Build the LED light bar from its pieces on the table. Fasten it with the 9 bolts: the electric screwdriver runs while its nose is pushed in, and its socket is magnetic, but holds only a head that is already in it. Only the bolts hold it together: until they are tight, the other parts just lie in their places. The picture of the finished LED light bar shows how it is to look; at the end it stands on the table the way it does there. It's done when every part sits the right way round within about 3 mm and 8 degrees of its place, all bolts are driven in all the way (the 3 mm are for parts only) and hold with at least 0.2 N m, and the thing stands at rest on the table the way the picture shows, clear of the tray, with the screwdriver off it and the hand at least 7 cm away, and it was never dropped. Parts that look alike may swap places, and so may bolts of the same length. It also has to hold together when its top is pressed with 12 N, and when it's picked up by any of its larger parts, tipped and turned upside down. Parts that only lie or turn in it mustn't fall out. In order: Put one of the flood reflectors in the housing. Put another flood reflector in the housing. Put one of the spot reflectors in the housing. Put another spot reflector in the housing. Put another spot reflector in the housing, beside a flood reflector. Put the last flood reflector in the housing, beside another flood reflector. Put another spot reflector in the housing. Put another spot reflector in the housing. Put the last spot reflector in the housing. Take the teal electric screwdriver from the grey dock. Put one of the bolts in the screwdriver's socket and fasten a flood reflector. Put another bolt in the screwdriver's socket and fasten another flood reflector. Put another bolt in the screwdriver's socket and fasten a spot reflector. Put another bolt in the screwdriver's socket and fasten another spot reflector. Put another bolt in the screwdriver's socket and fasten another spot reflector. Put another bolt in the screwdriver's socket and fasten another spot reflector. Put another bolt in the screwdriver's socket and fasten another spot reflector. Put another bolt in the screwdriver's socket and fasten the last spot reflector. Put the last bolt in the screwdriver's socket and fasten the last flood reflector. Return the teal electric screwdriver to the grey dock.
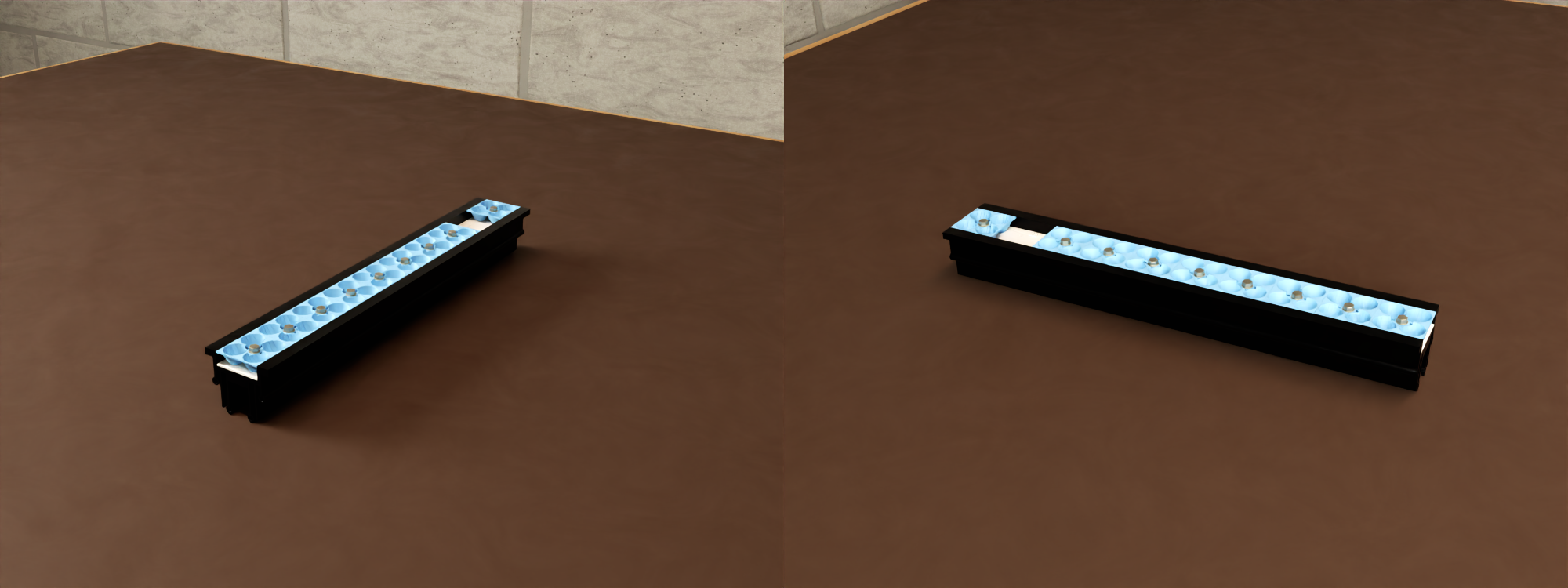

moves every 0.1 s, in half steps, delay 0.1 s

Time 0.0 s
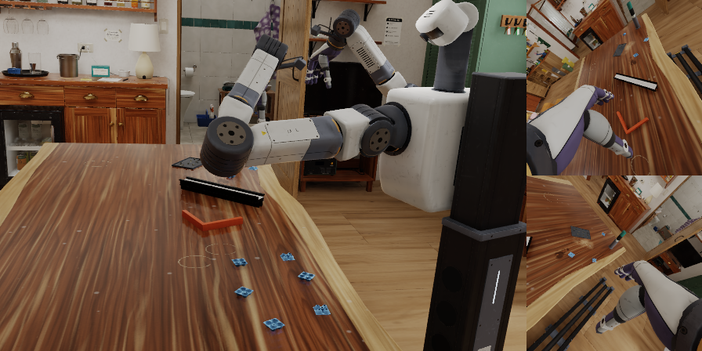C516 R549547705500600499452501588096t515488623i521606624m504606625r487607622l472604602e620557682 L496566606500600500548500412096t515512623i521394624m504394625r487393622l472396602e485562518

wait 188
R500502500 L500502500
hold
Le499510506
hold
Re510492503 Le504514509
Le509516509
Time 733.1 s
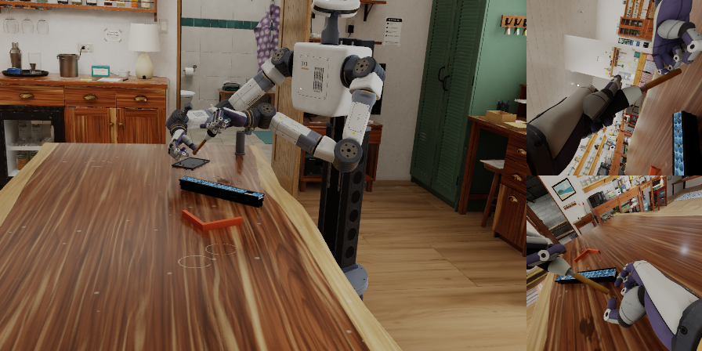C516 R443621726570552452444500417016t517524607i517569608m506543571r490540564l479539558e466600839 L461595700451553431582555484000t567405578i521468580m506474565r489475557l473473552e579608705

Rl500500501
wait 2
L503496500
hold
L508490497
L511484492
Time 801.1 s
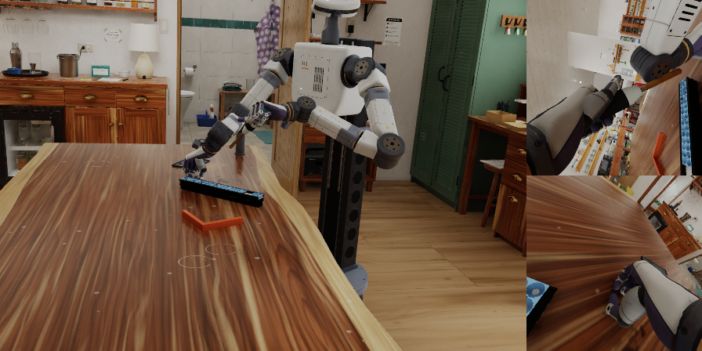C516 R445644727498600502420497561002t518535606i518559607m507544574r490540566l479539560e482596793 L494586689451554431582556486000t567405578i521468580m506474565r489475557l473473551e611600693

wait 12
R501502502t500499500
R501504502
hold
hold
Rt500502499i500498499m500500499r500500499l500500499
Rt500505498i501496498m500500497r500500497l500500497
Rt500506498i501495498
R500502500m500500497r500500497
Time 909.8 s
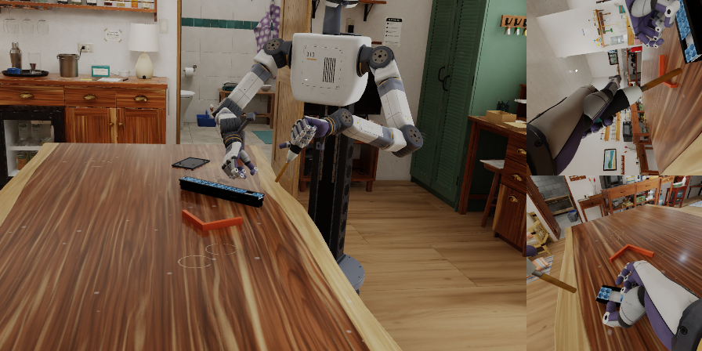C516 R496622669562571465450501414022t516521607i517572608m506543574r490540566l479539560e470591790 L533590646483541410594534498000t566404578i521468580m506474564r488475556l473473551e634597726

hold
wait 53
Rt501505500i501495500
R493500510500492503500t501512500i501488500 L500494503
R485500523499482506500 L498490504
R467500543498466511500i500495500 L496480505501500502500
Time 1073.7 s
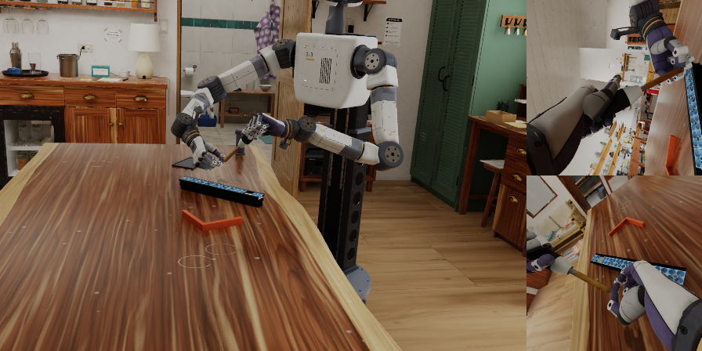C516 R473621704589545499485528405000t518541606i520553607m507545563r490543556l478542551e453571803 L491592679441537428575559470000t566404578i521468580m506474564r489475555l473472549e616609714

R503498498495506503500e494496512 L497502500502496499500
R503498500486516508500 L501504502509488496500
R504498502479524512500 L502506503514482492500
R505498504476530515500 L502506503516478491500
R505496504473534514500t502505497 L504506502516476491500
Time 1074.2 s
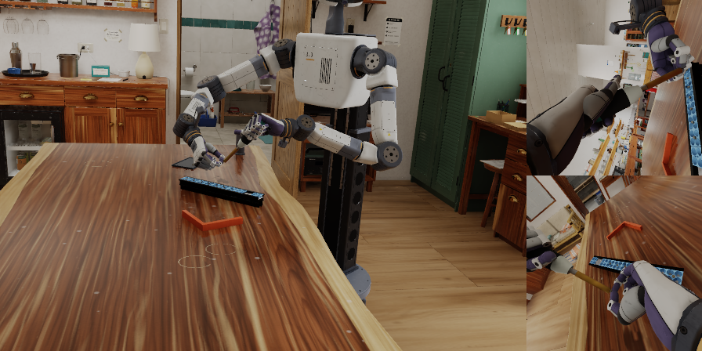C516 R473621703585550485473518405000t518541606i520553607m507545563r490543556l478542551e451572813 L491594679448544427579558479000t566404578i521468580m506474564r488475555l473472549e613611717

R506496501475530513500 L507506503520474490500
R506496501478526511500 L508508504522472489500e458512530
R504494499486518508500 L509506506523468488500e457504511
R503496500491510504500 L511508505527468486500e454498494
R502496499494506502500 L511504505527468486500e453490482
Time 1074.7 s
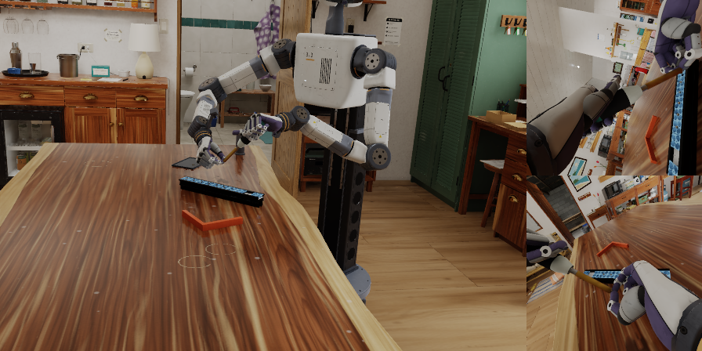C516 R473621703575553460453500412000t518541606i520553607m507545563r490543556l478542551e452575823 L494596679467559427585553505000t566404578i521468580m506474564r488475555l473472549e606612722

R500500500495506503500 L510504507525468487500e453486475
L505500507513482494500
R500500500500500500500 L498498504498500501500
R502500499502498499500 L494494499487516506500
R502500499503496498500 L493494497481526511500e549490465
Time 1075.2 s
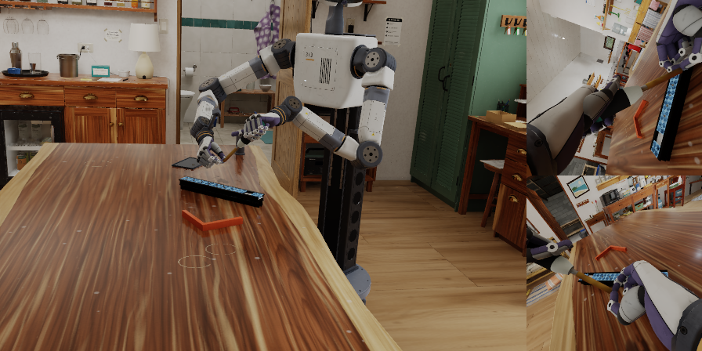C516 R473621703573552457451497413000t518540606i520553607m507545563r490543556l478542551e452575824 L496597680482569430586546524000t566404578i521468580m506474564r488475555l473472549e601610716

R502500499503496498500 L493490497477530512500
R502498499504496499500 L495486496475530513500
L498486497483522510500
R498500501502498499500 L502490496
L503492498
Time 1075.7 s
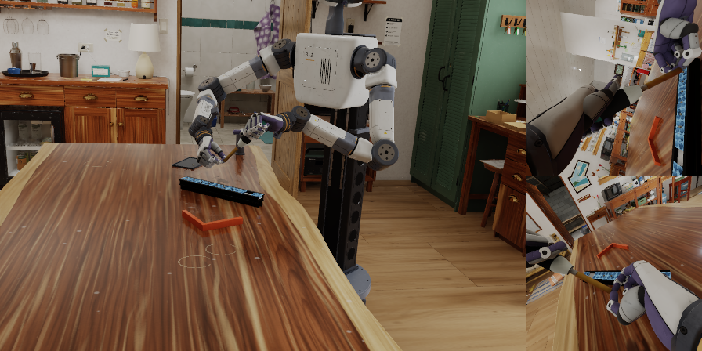C516 R473621703575553460453500412000t519540606i520553607m507545563r490543556l478542551e452574822 L494594679462554425584555497000t566404578i521468580m506474564r489475555l473472549e611607709

R498502501500500500500
hold
hold
hold
hold
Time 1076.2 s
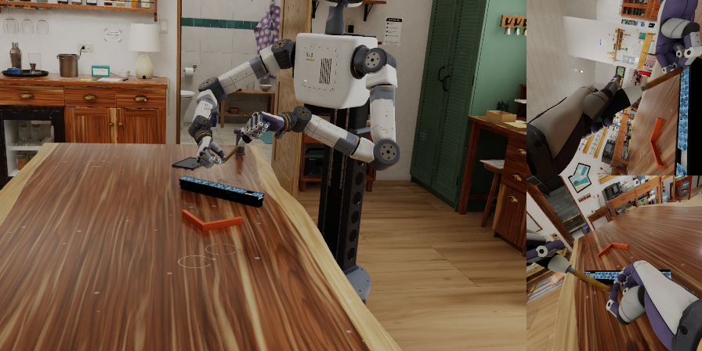C516 R473621703575552460453500412000t520540606i520553607m507545563r490543556l478542551e452575822 L494594679461553425583555496000t566404578i521468580m506474564r489475555l473472549e612607709

hold
Rt499506497
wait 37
Rt500504498i500496498
Rt500501500i500499500
Rt500498500i500502500
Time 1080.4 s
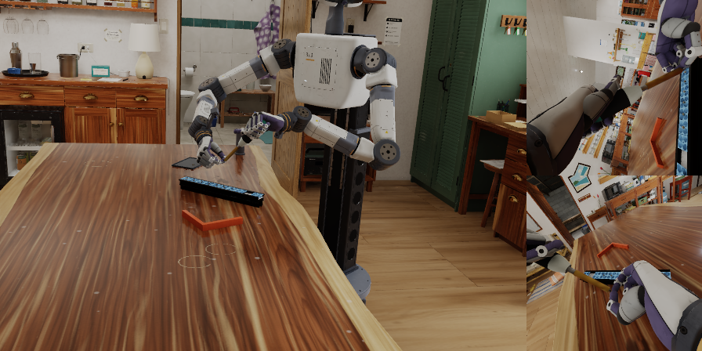C516 R473621703575553460453500412000t519540606i519553608m507545563r490543556l478542551e452575822 L494594679461553425583555496000t566404578i521468580m506474564r489475555l473472549e612607709

Rt500496500i500504500
R501500502t500493501i500508500m500500501r500500501l500500501
Rt499483501i498517500m500499505r500498503l501498503
Rt499486501i498515500m500498507r500497504l501497504
Rt498489500m500498508r500498507l500499503
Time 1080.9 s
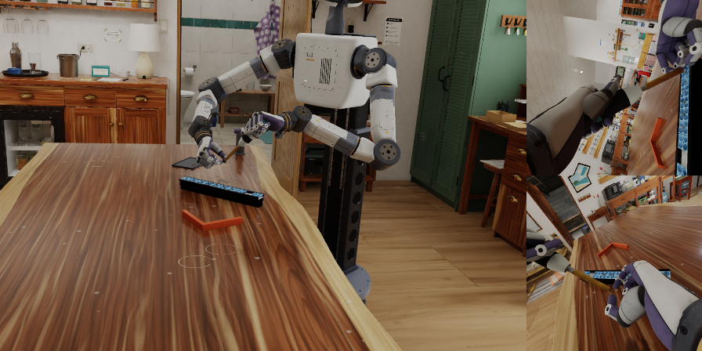C516 R473621703575552460453500412015t518526607i518569608m507544567r490541559l479540554e452575823 L494593679461553425583555496000t566404578i521468580m506474564r489475555l473472549e612607709

Rt499495500i499504500m499500506l500500502
R500500500t499498499m499500504r500500504l500500502
Rr500500502
Rm500500502r500500502l500500502
hold
Rl500500502 L504494499
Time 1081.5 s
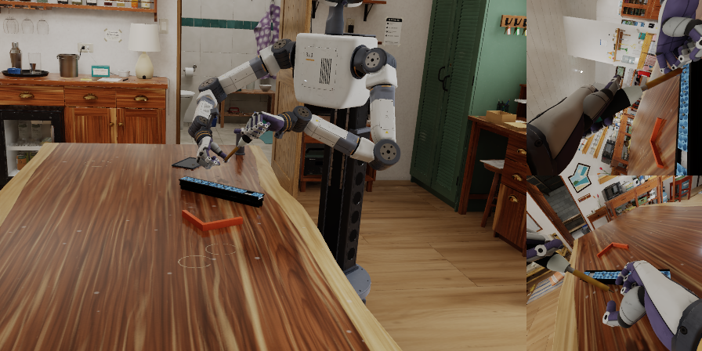C516 R473621703575552460453500412021t517522606i517572608m506544574r490540565l478539557e452575823 L494594679461554425583555496000t566404578i521468580m506474564r489475555l473472549e612607709

L510490497
L513484494
R503500493501498502500l501500501 L511478487499498496500
R506498471502494506500 L504462475494490482500
R512496445504490509500e495482435 L495456462488482467500
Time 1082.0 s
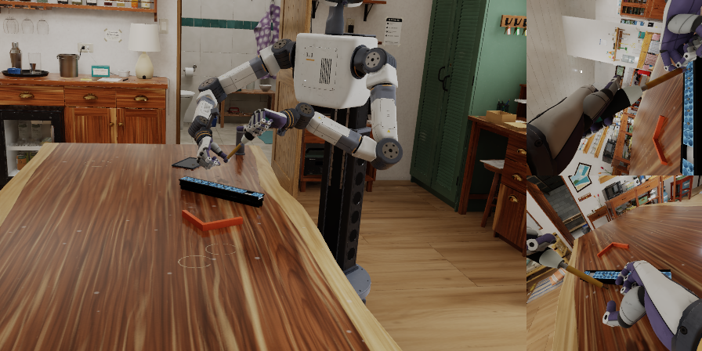C516 R474621702575553461454500411021t517522606i517572608m506544575r490540566l479539559e452575822 L496590677463554424585553496000t566404578i521468580m506474564r489475555l473472549e613606706

R519496420505486514500 L485470452485476452500
R524498407507482517500 L481490445485474444500
R524502399508482519500 L481500445485472442500
R519510406508484519500 L483508448486474446500
R514530424506486515500 L484522457489478454500
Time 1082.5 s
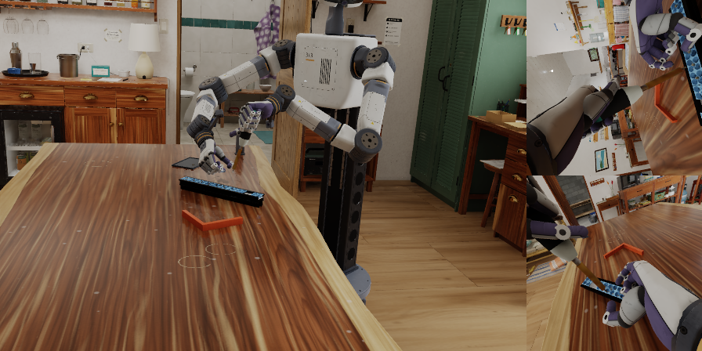C516 R479622680572564475467500405021t517522606i517572608m506544575r490540566l479539559e455571798 L494585663505549413599512512000t566404578i521468580m506474564r489475555l473472549e592597696

R511542446504490512500 L486532466493484463500
R507536468 L489532478497490478500
R503520483501498504500 L495522489499494488500
R501508494 L499510498
R502502499
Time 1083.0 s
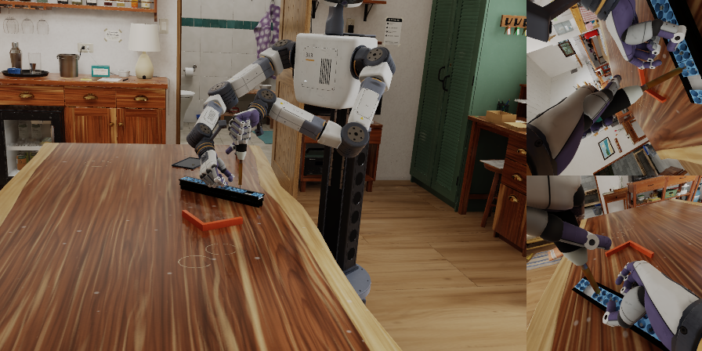C516 R481629670569570482474501403021t517522606i517572608m506544575r490540566l479539559e466573780 L492592656526541413596488524000t566404578i521468580m506474564r489475555l473472549e580592695

hold
L500500500
hold
hold
hold
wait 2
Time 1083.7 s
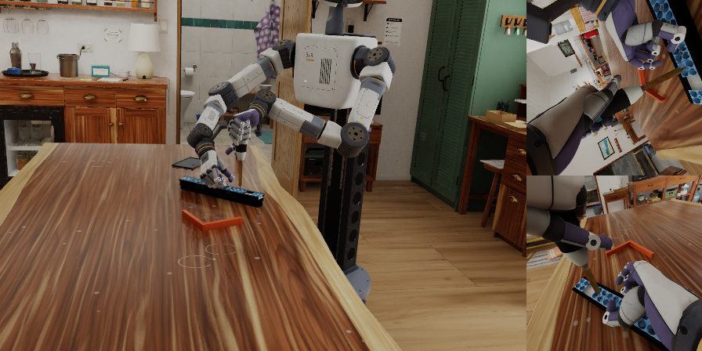C516 R481630670569570482474501403021t517522606i517572608m506544575r490540566l479539559e466573780 L492592656526541413597488523000t566404578i521468580m506474564r489475555l473472549e580592695

hold
hold
hold
hold
hold
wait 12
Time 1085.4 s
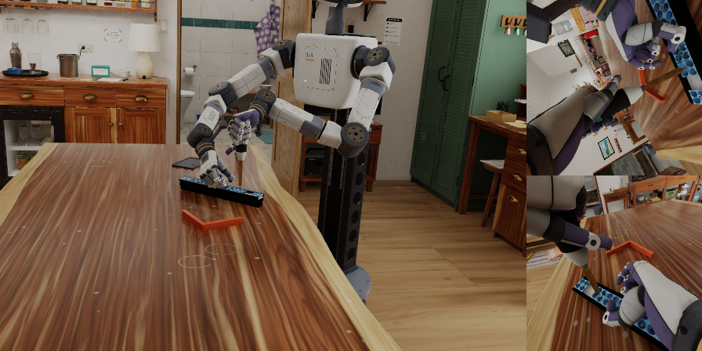C516 R481629670569570482474501403021t517522606i517572608m506544575r490540566l479539559e466573780 L492592656526541413597488523000t566404578i521468580m506474564r489475555l473472549e580592695

hold
hold
hold
hold
hold
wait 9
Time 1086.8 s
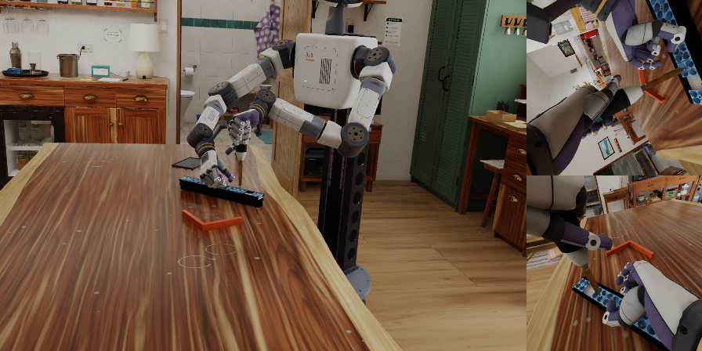C516 R481629670569570482474501403021t517522606i517572608m506544575r490540566l479539559e466573780 L492592656526541413597488523000t566404578i521468580m506474564r489475555l473472549e580592695

hold
hold
hold
hold
hold
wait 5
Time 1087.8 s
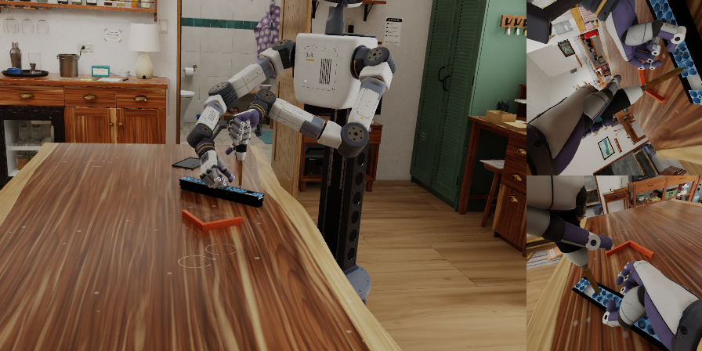C516 R481629670569570482474501403021t517522606i517572608m506544575r490540566l479539559e466573780 L492592656526541413597488523000t566404578i521468580m506474564r489475555l473472549e580592695

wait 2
L502500499
L504502495
L504506492
L502506496
L502506499
L501504502
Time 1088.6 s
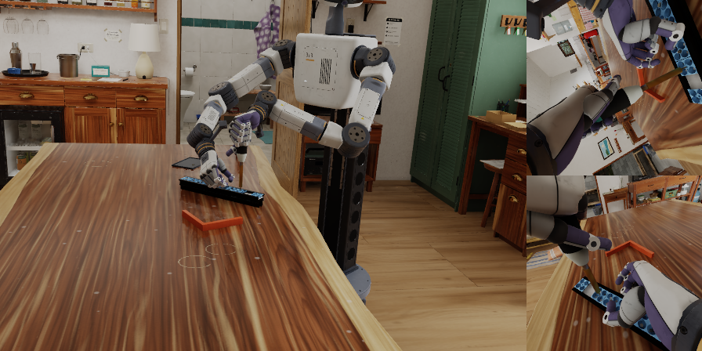C516 R481630670569570482474501403021t517522606i517572608m506544575r490540566l479539559e466573780 L493593655526541413597488523000t566404578i521468580m506474564r489475555l473472549e581592695

L501504502
hold
L501502502
L502500499
L502500499
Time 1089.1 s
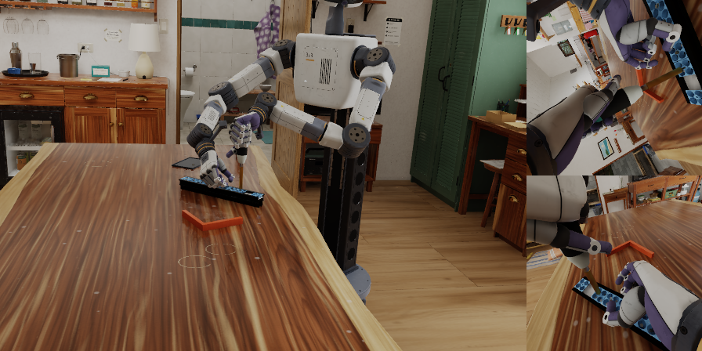C516 R481629670569570482474501403021t517522606i517572608m506544575r490540566l479539559e466573780 L493595655526541413597489523000t566404578i521468580m506474564r489475555l473472549e582593696

L499500498
L497502500
L497500502
L498500504
L501500504
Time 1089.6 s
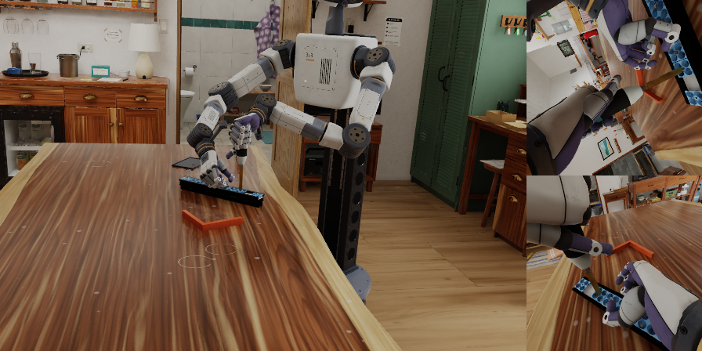C516 R481630670569570482474501403021t517522606i517572608m506544575r490540566l479539559e466573780 L493595654526541413597488523000t566404578i521468580m506474564r489475555l473472549e582593696

L502502503
L506502501
L503502498
L502502496
L498502497
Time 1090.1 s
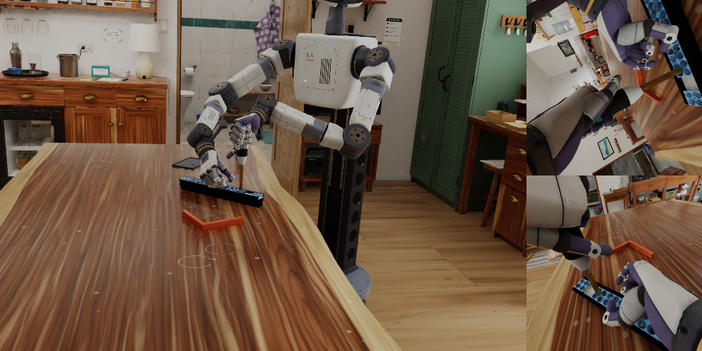C516 R481629670569570482474500403021t517522606i517572608m506544575r490540566l479539559e466573780 L493596655526541413597489523000t566404578i521468580m506474564r489475555l473472549e582593696

L496502498
L496500501
L498500504
hold
L503498505l501500499
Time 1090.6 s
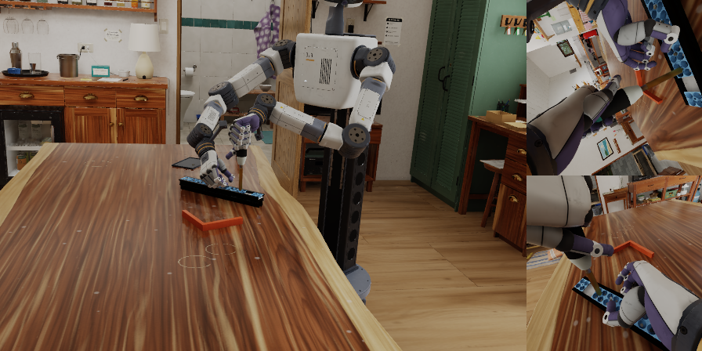C516 R481630670569570482474501403021t517522606i517572608m506544575r490540566l479539559e466573780 L493596655526541413597488523000t566404578i521468580m506474564r489475555l473472549e581593696

hold
L500500500
L497500500
hold
hold
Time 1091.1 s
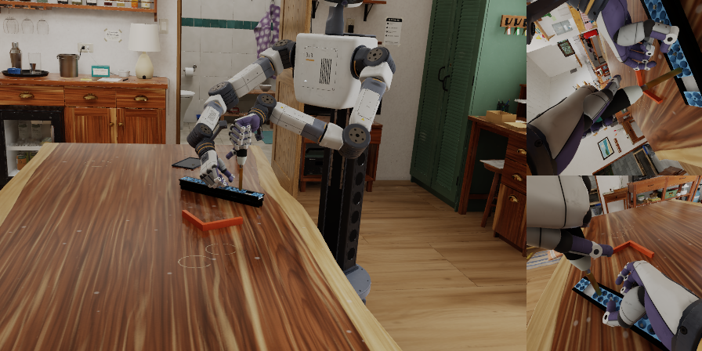C516 R481629670569570482474501403021t517522606i517572608m506544575r490540566l479539559e466573780 L493596655526541413597489523000t566404578i521468580m506474564r489475555l473472548e582593696

hold
hold
Le487544568
hold
hold
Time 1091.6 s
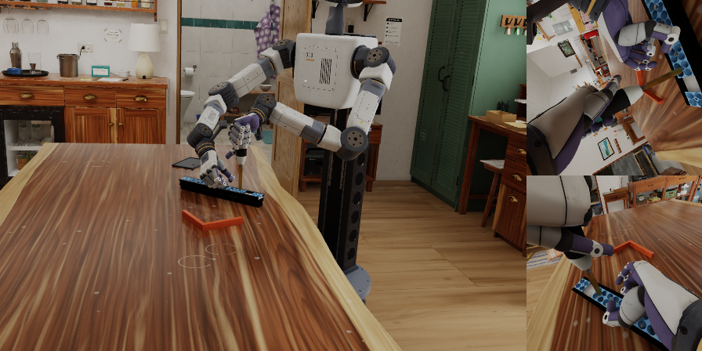C516 R481630670569570482474501403021t517522606i517572608m506544575r490540566l479539559e466573780 L493596655526542413597489523000t566404578i521468580m506473564r489475555l473472548e581596700

hold
hold
hold
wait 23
L501500502
L502498503
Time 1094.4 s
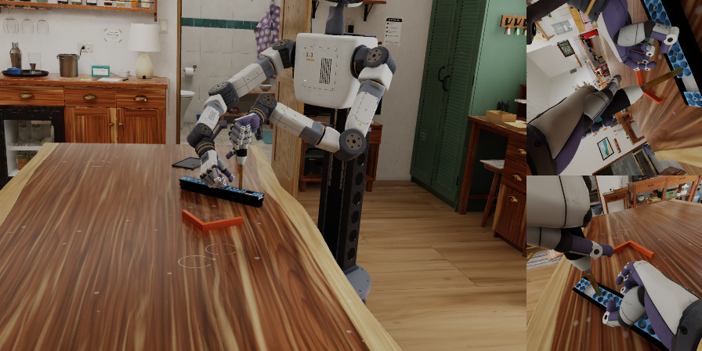C516 R481629670569570482474500403021t517522606i517572608m506544575r490540566l479539559e466573780 L493596655526541413597489523000t566404578i521468580m506473564r489475555l473472548e580599704

L503498500
L500498497
L498498494
L497498495
L494498499
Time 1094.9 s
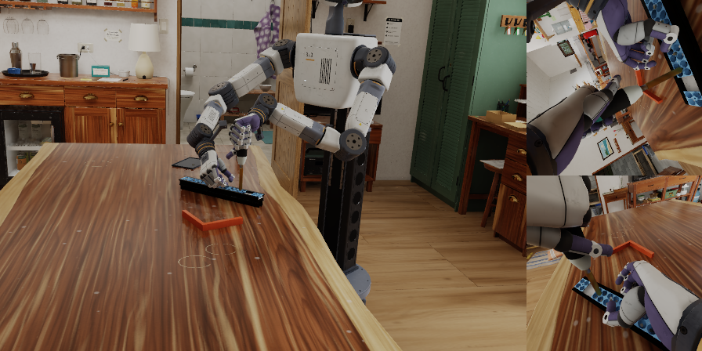C516 R481629670569570482474501403021t517522606i517572608m506544575r490540566l479539559e466573780 L493596654526541413597488523000t566404578i521468580m506473564r489475555l473472548e580599704

L496498505
L500500507
L503500508
L507500503
L504502499
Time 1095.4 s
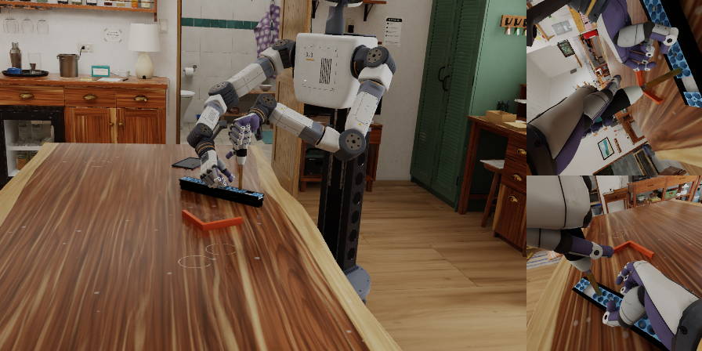C516 R481629670569570482474501403021t517522606i517572608m506544575r490540566l479539559e466573780 L493596655526541413597489523000t566404578i521468580m506473564r489475555l473472548e580599705

L500502497
L496500498
hold
hold
hold
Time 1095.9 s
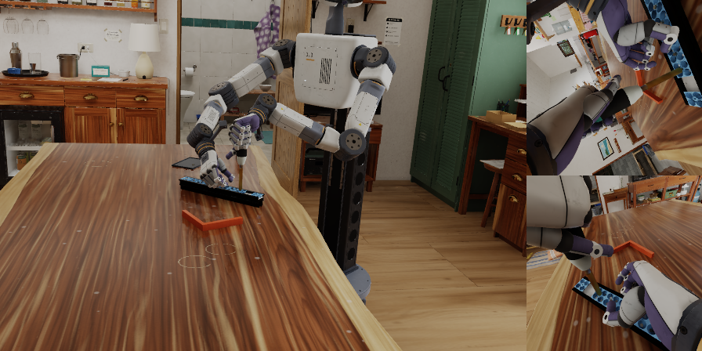C516 R481629670569570482474501403021t517522606i517572608m506544575r490540566l479539559e466573780 L493596655526541413597488523000t566404578i521468580m506473564r489475555l473472548e580599704

hold
Le494516529
hold
hold
hold
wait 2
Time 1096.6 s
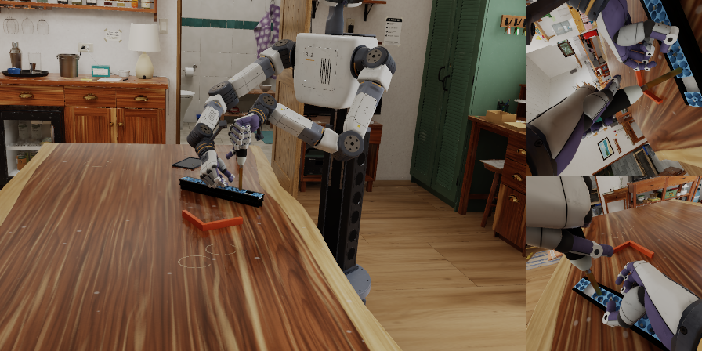C516 R481629670569570482474501403021t517522606i517572608m506544575r490540566l479539559e466573780 L493596655526541413597488523000t566404578i521468580m506473564r489475555l473472548e579601708

hold
hold
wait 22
L500500503
L502500506
hold
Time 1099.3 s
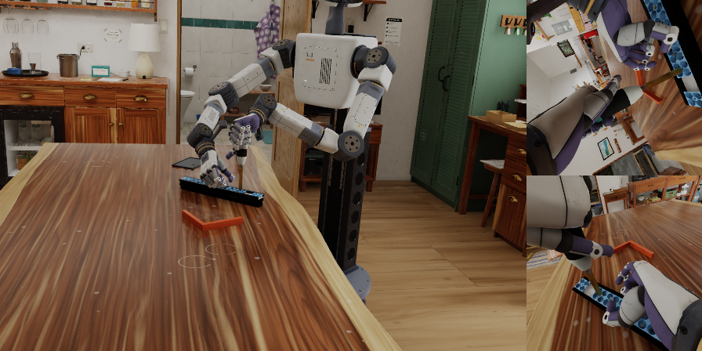C516 R481629670569570482474501403021t517522606i517572608m506544575r490540566l479539559e466573780 L493596655526541413597488523000t566404578i521468580m506473564r489475555l473472548e579601708

L502500499
L499500496
L495500493
L494500499
L495498503
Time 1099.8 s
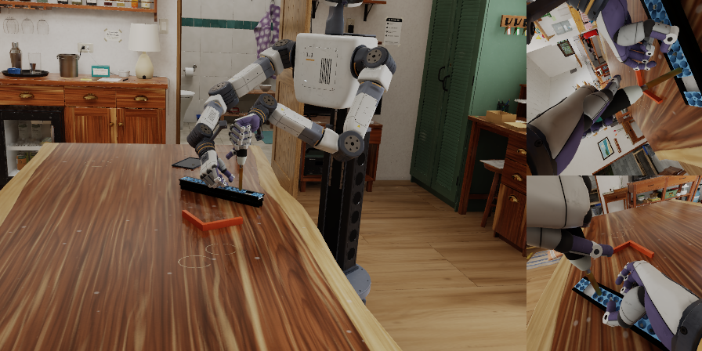C516 R481629670569570482474501403021t517522606i517572608m506544575r490540566l479539559e466573780 L493596655526541413597488523000t566404578i521468580m506473564r489475555l473472548e579601708

L499498506
L502498506
L503498505
L506500501
L503500498
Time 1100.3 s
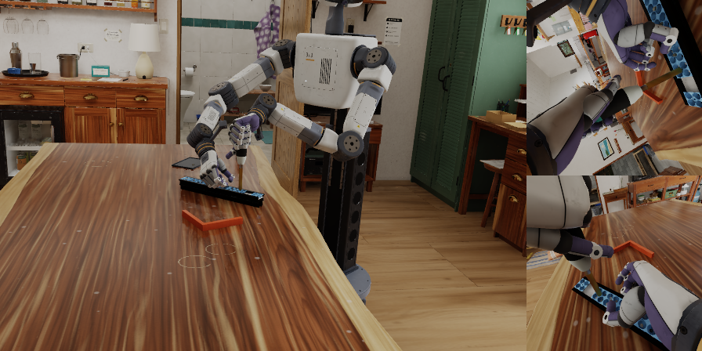C516 R481629670569570482474501403021t517522606i517572608m506544575r490540566l479539559e466573780 L493596655526541413597488523000t566404578i521468580m506473564r489475555l473472548e579601708

L501500494
L497498495
L493500497
L494500502
L496500508
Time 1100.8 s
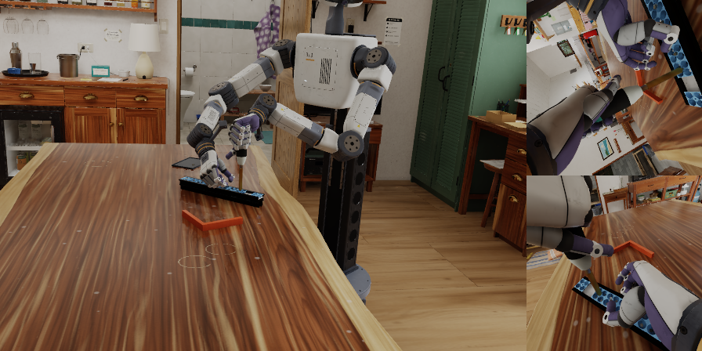C516 R481629670569570482474501403021t517522606i517572608m506544575r490540566l479539559e466573780 L492596655526541413597488523000t566404578i521468580m506473564r489475555l473472548e578600708

L501498509
L506500505
L507500500
L505500497
L501500494
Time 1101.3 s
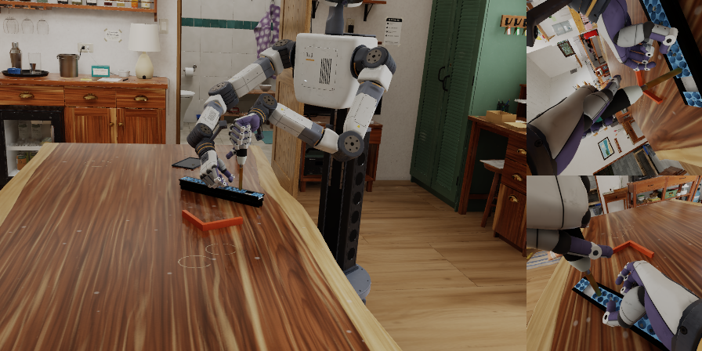C516 R481629670569570482474501403021t517522606i517572608m506544575r490540566l479539559e466573780 L493596655526541413597489523000t566404578i521468580m506473564r489475555l473472548e579601708

L495500493
L496498498
L498498504
hold
L500500503
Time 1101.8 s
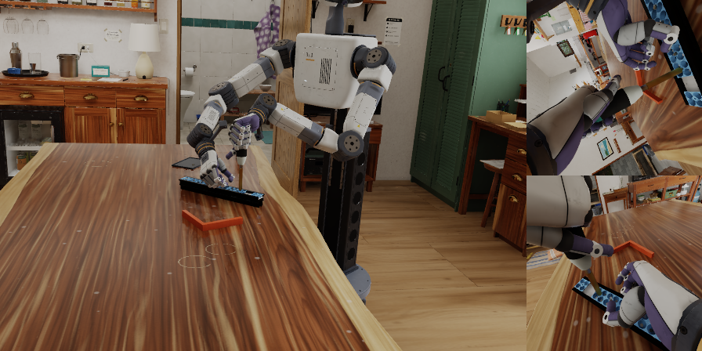C516 R481629670569570482474501403021t517522606i517572608m506544575r490540566l479539559e466573780 L493596655526541413597488523000t566404578i521468580m506473564r489475555l473472548e579601708

hold
hold
Le488518545
hold
hold
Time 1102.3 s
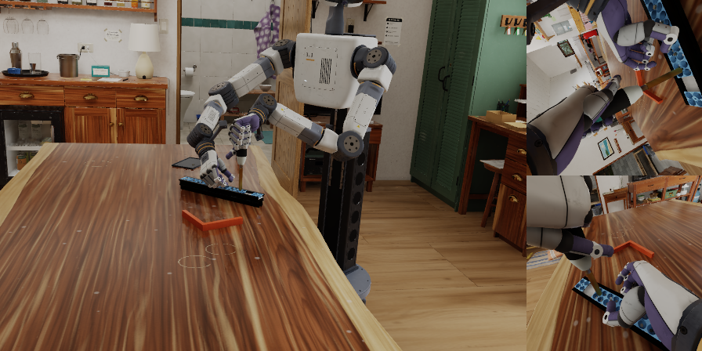C516 R481629670569570482474501403021t517522606i517572608m506544575r490540566l479539559e466573780 L493596655526541413597488523000t566404578i521468580m506473564r489475555l473472548e577603714

hold
L500500500
hold
hold
hold
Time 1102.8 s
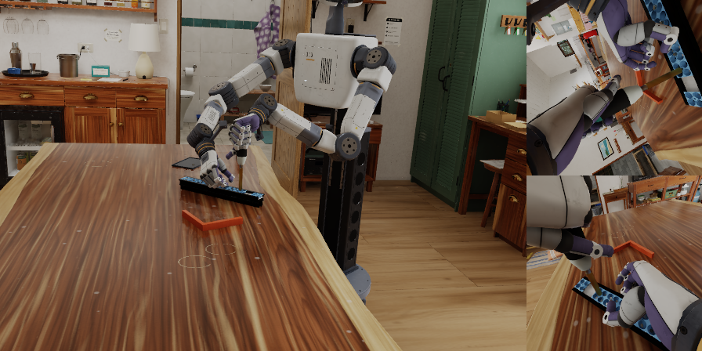C516 R481629670569570482474501403021t517522606i517572608m506544575r490540566l479539559e466573780 L493596655526541413597488523000t566404578i521468580m506473564r489475555l473472548e577603714

hold
hold
hold
hold
hold
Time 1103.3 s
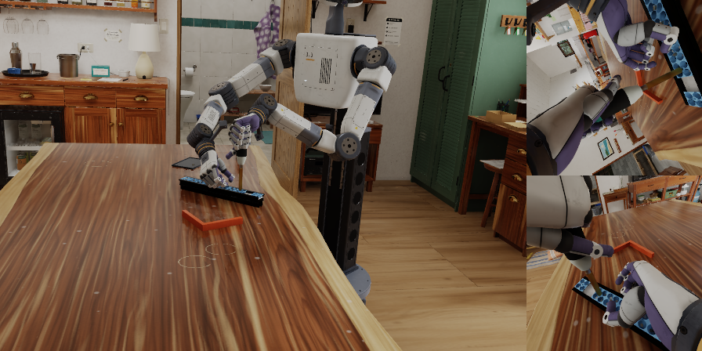C516 R481629670569570482474501403021t517522606i517572608m506544575r490540566l479539559e466573780 L493596655526541413597488523000t566404578i521468580m506473564r489475555l473472548e577603714

hold
hold
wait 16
L500502500
L500504500
L500506500
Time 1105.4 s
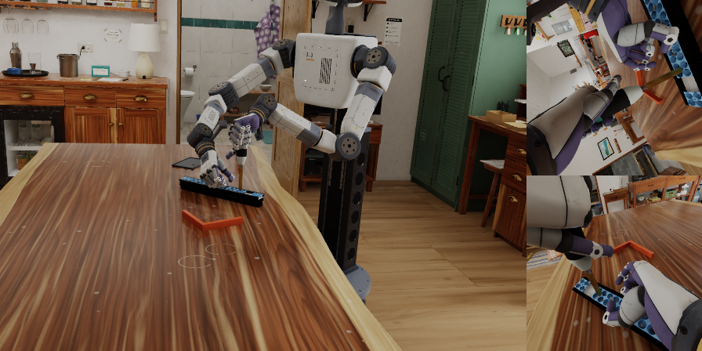C516 R481629670569570482474500403021t517522606i517572608m506544575r490540566l479539559e466573780 L493596655526541413597488523000t566404578i521468580m506473564r489475555l473472548e577603714

L500508500
hold
hold
L500506500
L499508498
